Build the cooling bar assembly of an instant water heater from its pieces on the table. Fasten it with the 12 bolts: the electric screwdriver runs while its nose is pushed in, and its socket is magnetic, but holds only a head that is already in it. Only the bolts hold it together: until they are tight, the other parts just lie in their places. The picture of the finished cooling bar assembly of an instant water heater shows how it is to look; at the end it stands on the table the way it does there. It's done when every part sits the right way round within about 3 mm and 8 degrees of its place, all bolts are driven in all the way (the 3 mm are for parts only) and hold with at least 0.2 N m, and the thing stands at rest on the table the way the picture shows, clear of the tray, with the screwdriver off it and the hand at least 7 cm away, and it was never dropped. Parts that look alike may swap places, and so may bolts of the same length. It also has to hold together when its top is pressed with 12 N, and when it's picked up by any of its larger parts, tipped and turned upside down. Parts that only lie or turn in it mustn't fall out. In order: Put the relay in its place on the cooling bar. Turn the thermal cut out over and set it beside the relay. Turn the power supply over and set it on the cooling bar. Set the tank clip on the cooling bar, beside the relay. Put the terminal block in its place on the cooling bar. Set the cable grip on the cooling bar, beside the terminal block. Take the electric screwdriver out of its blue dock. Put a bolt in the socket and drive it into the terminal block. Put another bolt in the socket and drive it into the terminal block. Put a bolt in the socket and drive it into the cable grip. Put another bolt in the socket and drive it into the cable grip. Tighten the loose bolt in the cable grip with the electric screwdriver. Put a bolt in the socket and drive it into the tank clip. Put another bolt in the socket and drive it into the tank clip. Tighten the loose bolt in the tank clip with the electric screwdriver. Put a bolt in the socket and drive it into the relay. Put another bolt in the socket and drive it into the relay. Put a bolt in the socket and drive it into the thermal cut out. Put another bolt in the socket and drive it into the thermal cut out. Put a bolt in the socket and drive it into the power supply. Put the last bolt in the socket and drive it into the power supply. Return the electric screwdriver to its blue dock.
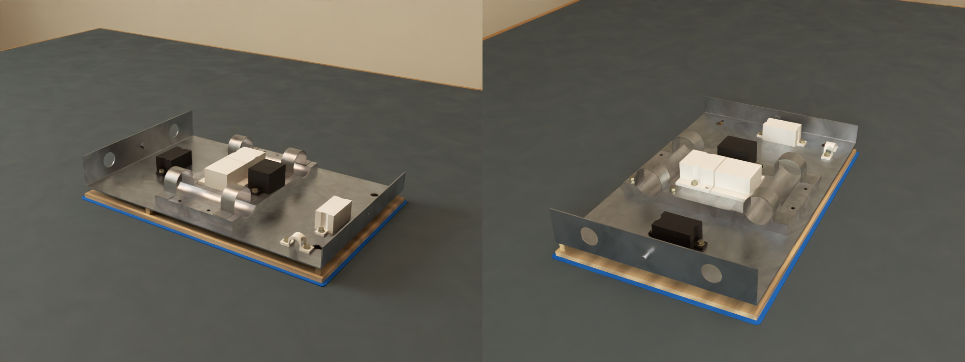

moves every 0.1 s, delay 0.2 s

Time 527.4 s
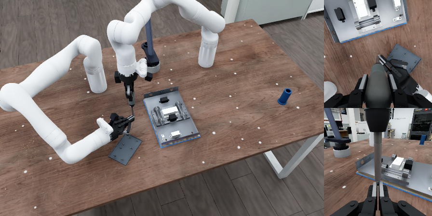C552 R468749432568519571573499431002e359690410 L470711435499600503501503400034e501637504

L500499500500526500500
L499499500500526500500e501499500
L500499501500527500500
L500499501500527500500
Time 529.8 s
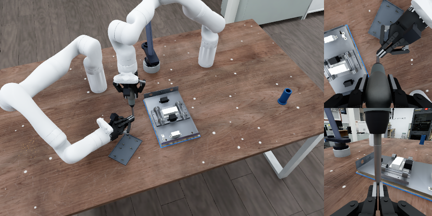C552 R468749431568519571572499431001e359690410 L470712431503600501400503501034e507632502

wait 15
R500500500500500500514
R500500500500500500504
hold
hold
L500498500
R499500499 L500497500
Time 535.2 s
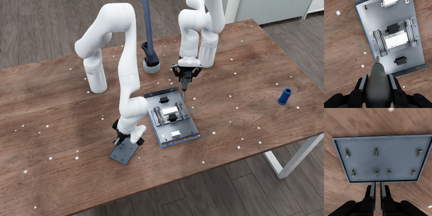C552 R456764405474596514451499413007e463625443 L532719462503600501400503502034e543600531

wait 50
L500500500
L500502500
L500507500
L501511500
L501512501
L500510501
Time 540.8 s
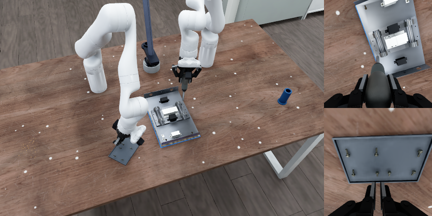C552 R456764405474596514451499413007e463625443 L532720462503600501400503502034e542601530

L499506501
L499504500
L499503500
L500503500
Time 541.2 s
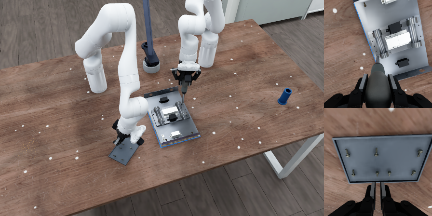C552 R456764405474596514451499413007e463625443 L532725462503600501400503502034e540602529

hold
L500500500
hold
hold
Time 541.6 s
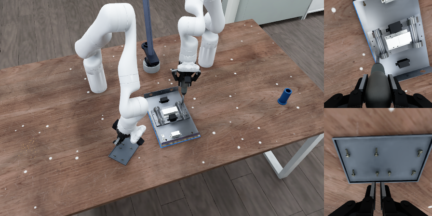C552 R456764405474596514451499413007e463625443 L531726462503600501400503502034e540602528

hold
hold
hold
hold
L500500500
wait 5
L500500500
L500501500
hold
L500501500
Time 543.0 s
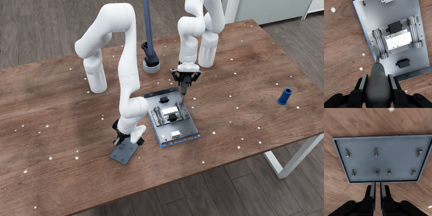C552 R456764405474596514451499413007e463625443 L531727462503600501400503502034e540602528

hold
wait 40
L501503500
L501504500
L500505501
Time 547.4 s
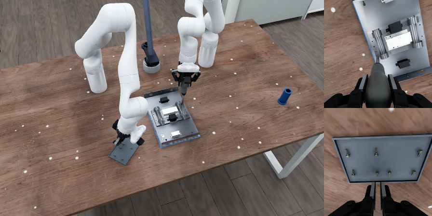C552 R456764405474596514451499413007e463625443 L531727462503600501400503502034e539602528

L500505501
hold
L501504500
hold
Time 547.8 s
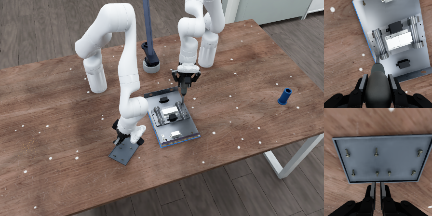C552 R456764405474596514451499413007e463625443 L531728462503600501400503502034e539602527

hold
L500504500
R500501500
R500503500
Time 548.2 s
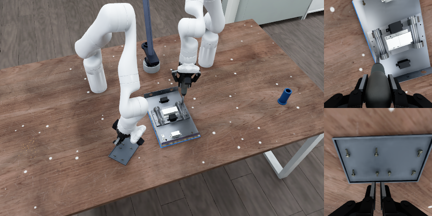C552 R456764405474596514451499413007e463625443 L532728462503600502400503502034e539602527

R500505501500499500500
R500507501
R500508501
R500508501
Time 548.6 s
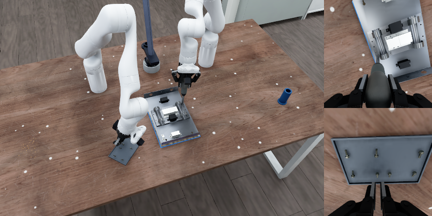C552 R456765405474596514452499412007e464626443 L532728462503600502400503502034e539602527

R500507500
R500505500
R500503500
R500502500
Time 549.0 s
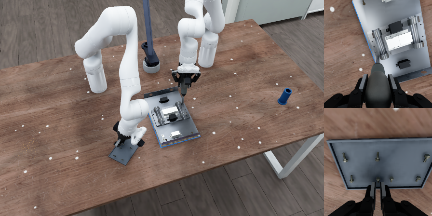C552 R456768405474596514452499412007e465628441 L532728462503600502400503502034e539602527

hold
hold
R500501500500500500495 L501501501
L501499501
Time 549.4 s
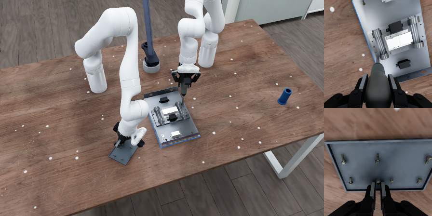C552 R456769405474596514452499412007e465628441 L532728462503600502400503502034e539602527

hold
hold
L501501500
hold
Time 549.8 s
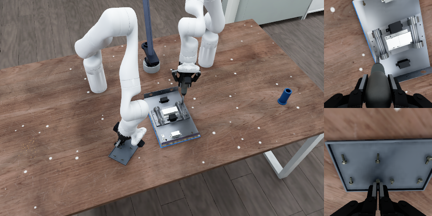C552 R457769405474596514452499412002e465628441 L532727462503600501400503502034e540602527

R499499500
R499494499
R500490499
R501488499
R500491501
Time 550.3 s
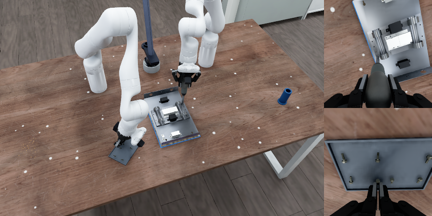C552 R456768405474596514452499412002e465627442 L532727462503600501400503502034e540602527

hold
hold
hold
hold
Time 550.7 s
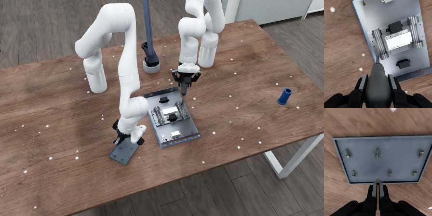C552 R456764405474596513452499412002e463625443 L532727462503600501400503502034e540602527

hold
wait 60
R500500500501499500500
R501499501502498498500 L500499500
R501499502503497496500 L500496500e497500502
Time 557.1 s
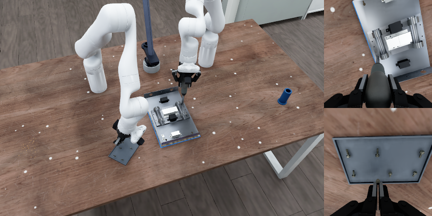C552 R456764405474596514452499412002e463625443 L532727462503600501400503502034e540602527

R502497504505494492500 L500490500
R503496508508490488500 L499484500
R504494510510487484500e458490483 L499481499
R505493512511485482500e444493477 L500480500
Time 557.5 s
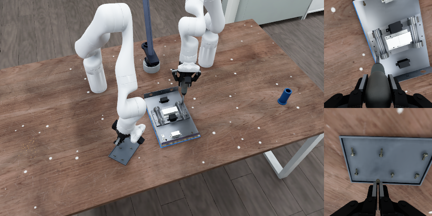C552 R457764406479596517457506410002e459624441 L532726462503600501400503501034e540602528

R506493512511484480500e435497473 L497478498
R506493512511483478500e432503473 L492478496
R505493512510484476500e430509473 L487480493
R505493513509484476500e428516473 L480483490
